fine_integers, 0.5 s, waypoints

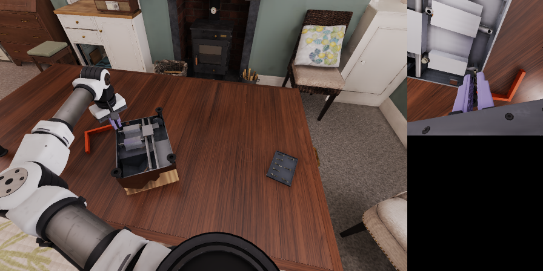R 706 455 150, 8 11 -99, -86 52 -1, 8. Base. Head 11 48. Camera 247 15 679, 66 13 -74, 19 -98 0
70556,45474,14967,-14858,26278,858,829,0,0,0,1889,8388

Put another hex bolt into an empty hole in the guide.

70638,45567,14175,-14717,26025,972,29,-2,-6,0,1881,8388
